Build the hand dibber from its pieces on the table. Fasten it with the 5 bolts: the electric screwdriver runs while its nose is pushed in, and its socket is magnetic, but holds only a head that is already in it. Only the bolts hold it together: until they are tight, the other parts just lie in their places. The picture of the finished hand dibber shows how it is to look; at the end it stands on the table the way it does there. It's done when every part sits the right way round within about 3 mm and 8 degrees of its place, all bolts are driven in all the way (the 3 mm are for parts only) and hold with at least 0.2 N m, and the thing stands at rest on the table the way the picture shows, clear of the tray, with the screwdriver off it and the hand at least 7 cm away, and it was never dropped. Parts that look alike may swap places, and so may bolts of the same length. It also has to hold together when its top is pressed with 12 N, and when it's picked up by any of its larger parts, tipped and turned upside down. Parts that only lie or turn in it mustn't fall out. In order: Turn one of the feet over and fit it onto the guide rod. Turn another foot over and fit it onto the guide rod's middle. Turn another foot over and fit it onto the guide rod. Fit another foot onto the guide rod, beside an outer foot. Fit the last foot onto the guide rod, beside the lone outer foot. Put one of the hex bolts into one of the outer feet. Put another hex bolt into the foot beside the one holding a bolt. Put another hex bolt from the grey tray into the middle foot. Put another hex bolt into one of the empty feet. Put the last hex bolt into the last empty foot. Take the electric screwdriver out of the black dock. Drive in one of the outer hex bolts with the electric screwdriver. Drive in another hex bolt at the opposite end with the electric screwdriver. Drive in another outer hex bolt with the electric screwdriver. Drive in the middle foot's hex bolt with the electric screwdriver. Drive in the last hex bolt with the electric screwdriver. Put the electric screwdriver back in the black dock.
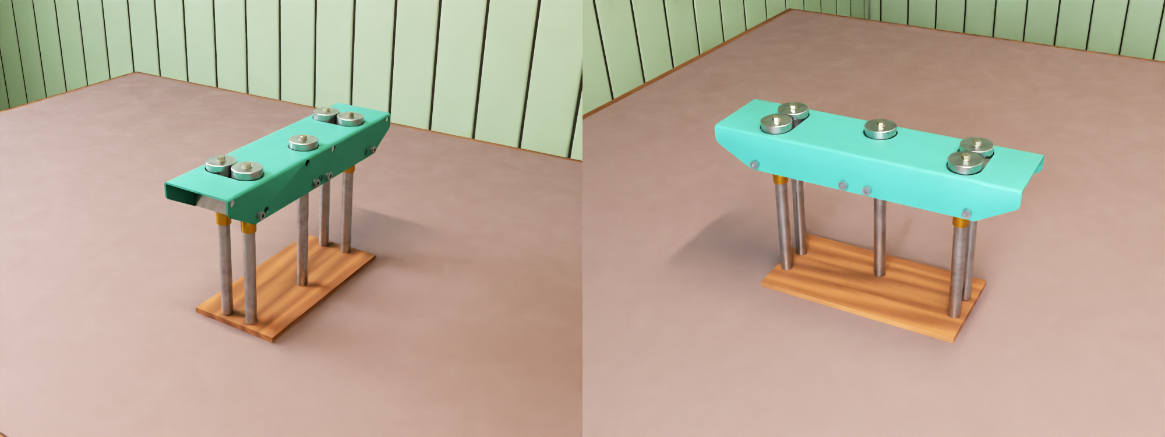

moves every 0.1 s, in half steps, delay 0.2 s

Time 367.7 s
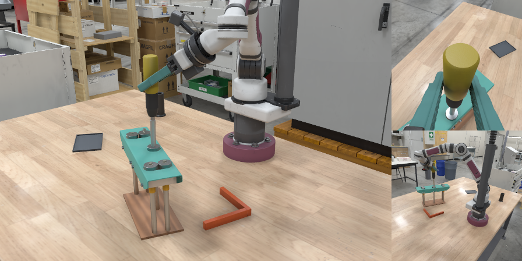C521 R470567495425555537543499590035

hold
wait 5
R500502500
R500494500
R501484501
R501474501
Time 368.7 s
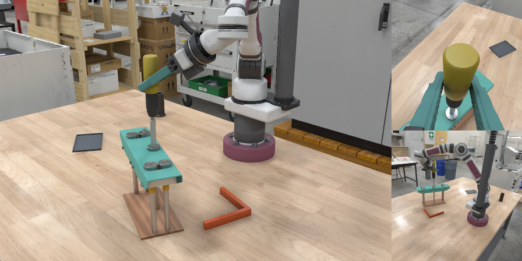C521 R470567495425555537543499590035

R498466504
R491470519
R483476538
R474484560
R467492577
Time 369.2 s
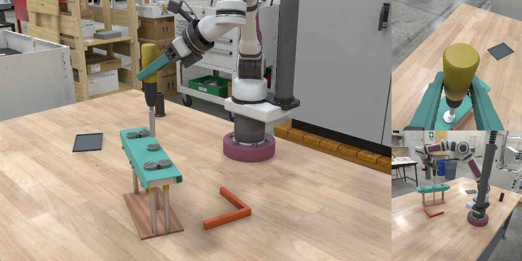C521 R469561498425556536543499590035

R467496582
R472500575
R478504553
R486510532
R495508515
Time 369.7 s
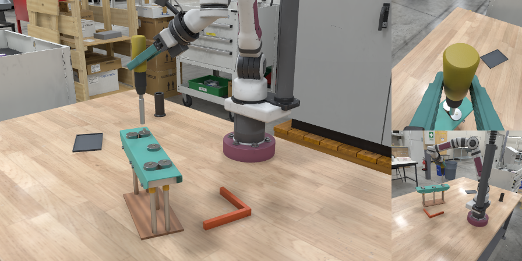C521 R461560516425556536543499590035

hold
hold
hold
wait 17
R504502499
R510504496
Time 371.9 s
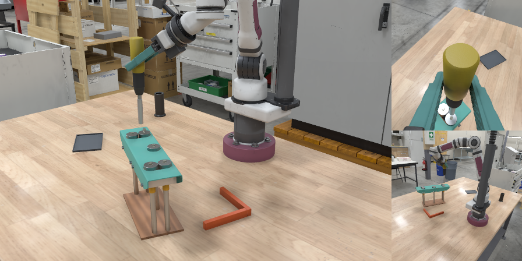C521 R460561519425556537543499590035

R512506495
R510506496
R506506497
R503506497
R501506499
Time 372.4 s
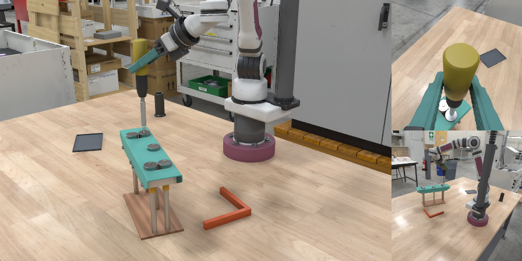C521 R462563519425556536543499590035

R500506500
R500506500
R500508500
R500508500
R501508501
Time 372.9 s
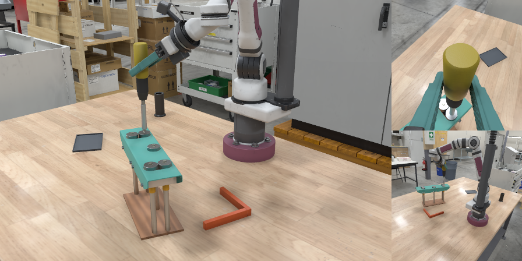C521 R462565518425556536543499590035

hold
hold
hold
hold
R499504501
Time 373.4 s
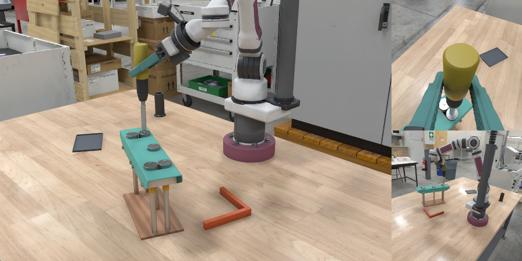C521 R462565518425555536543499590035

R500504500
R500506500
hold
hold
hold
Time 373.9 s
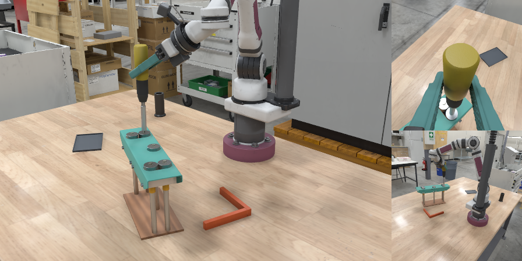C521 R462566518425555536543499590035

R501504501
hold
R501506501
hold
hold
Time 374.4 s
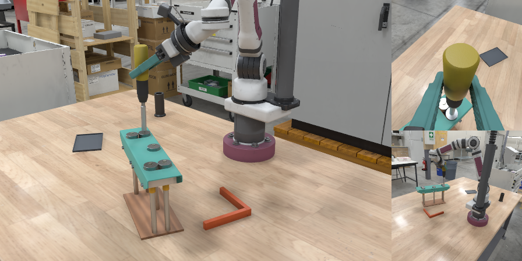C521 R462566518425555536543500590035

hold
hold
R500506500
hold
hold
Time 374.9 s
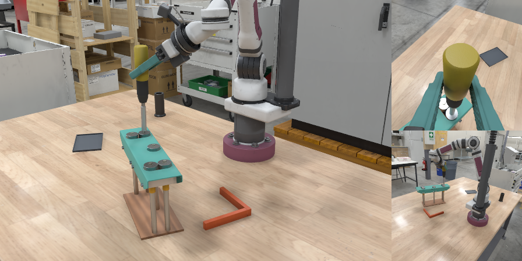C521 R462566518425555536543500590035

hold
hold
hold
R501506501
hold
